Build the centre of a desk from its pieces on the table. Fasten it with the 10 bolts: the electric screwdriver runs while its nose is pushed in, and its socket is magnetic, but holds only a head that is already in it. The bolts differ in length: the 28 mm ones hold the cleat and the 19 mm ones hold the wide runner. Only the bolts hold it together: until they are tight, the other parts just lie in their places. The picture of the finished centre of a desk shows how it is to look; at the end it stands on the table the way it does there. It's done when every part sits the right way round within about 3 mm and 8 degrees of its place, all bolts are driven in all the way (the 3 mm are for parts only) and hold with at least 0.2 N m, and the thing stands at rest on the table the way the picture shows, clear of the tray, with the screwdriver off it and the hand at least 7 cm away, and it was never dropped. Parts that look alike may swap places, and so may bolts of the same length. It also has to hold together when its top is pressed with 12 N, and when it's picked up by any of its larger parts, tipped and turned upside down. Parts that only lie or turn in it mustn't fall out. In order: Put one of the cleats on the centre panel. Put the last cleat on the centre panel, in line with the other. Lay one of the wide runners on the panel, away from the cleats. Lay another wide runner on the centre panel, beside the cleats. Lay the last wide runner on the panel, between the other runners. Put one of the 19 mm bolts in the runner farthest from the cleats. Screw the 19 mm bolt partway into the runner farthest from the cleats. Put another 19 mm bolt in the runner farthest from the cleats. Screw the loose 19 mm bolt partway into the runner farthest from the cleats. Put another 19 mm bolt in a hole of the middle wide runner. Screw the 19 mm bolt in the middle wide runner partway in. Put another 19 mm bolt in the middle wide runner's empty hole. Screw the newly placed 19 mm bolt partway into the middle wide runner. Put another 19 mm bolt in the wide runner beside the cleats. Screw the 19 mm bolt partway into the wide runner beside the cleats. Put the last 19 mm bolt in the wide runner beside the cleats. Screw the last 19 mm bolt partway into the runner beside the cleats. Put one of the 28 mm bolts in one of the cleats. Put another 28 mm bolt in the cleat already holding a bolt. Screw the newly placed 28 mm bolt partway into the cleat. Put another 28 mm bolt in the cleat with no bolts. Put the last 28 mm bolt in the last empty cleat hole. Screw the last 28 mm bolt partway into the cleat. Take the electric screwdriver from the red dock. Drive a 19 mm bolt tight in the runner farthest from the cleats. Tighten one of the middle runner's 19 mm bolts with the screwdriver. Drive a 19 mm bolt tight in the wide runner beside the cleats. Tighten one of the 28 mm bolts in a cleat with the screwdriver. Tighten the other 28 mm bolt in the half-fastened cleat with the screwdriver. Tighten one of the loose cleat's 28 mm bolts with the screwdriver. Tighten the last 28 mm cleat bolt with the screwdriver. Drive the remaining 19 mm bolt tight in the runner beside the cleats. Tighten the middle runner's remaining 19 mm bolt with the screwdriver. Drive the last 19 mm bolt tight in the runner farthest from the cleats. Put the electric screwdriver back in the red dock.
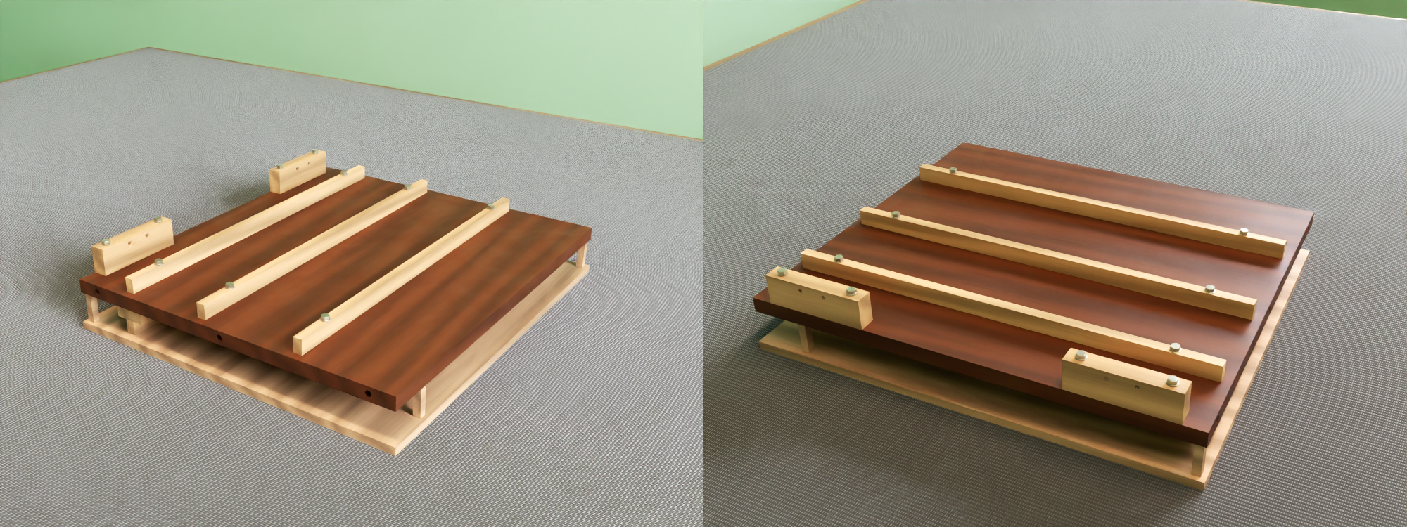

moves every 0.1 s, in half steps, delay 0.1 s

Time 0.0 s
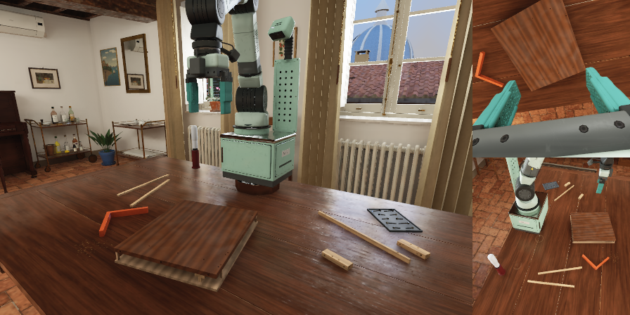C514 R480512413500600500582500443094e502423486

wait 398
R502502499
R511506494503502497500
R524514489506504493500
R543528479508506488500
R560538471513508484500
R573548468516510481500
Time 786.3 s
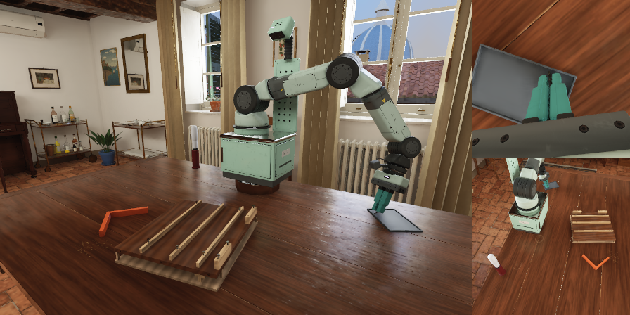C514 R616599452464592482456500590006e585482472

R500502500
R500502500
R500504500
hold
R500502500
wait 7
R500502500500500500507
hold
hold
hold
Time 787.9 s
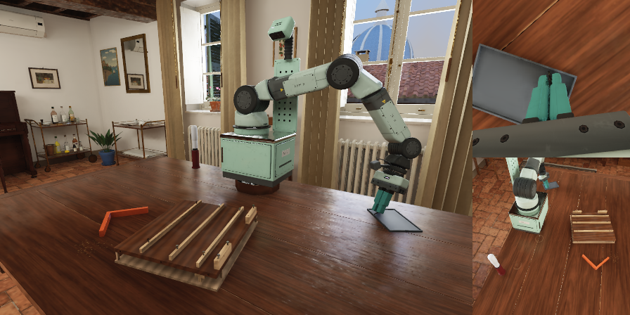C514 R616599452464591482456500590012e586483473

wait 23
R500498500
R501492502
R501484502498498505500
R501480502493498511500
R503478501487500522500
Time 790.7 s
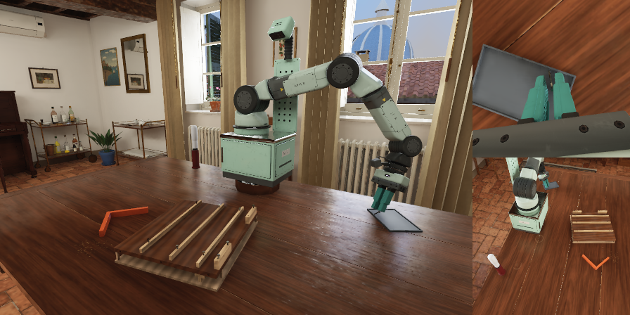C514 R617597452462590480455500589013e586482473

R503482501482500532500
R505488502477498541500
R505494502475498546500
R505500502476498543500
R502504499481498535500
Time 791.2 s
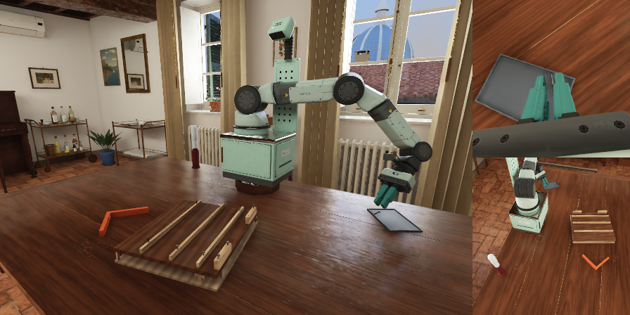C514 R618593453435567465454501589013e595496485

R497508499488498524500
R496510500490498514500
R497508499
R497506499
R499504498
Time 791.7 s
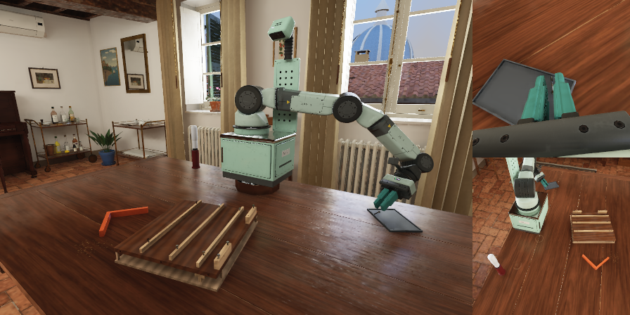C514 R617595453426553459453501588013e599513492

hold
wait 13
R500502500
R500504500
R500504500
R500504500
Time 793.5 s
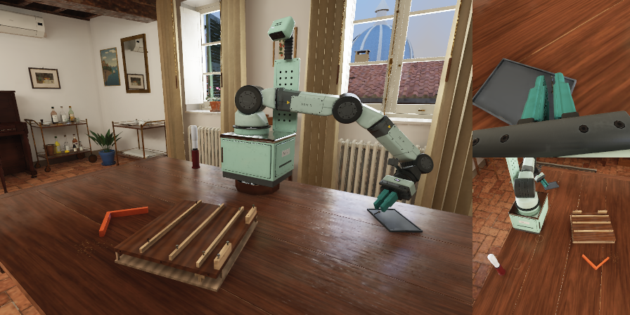C514 R617596453426553459453501588013e599514492

hold
R500504500
hold
R500504500
R499504498
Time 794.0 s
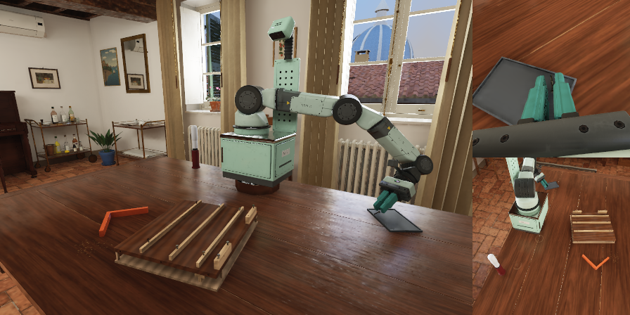C514 R617597453426553459453501588013e599515492

hold
R500502500
R500504500
R500504500
R498504501
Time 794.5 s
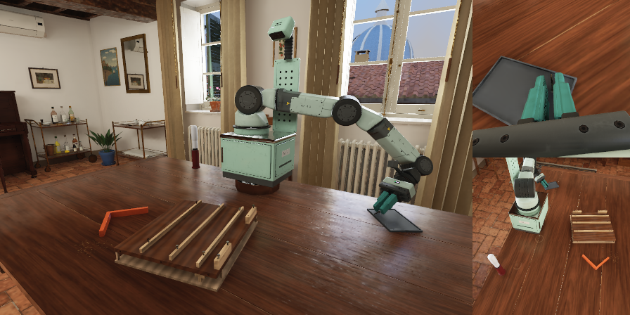C514 R617598452426553459453501588013e598516492

hold
hold
R500504500
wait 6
R498504501500500500497
hold
hold
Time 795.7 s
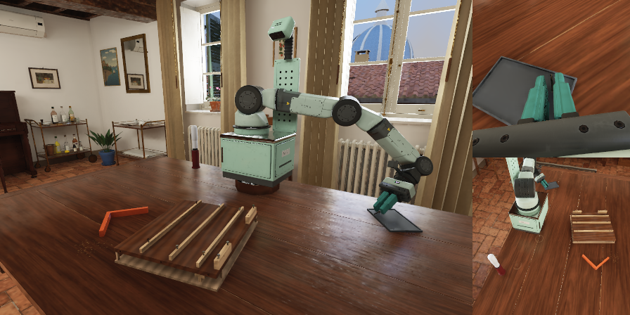C514 R617598452425553459453501588013e598516492

R500504500502500499497
hold
hold
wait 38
R500502500
R500498500e503494507
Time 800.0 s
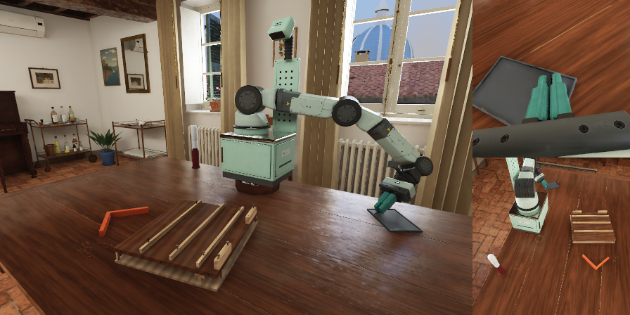C514 R617598452425553459453501588006e598516492

R497486497
R490470491501500497500
R477460479502502495500
R463456465504504494500
R447456452507506491500
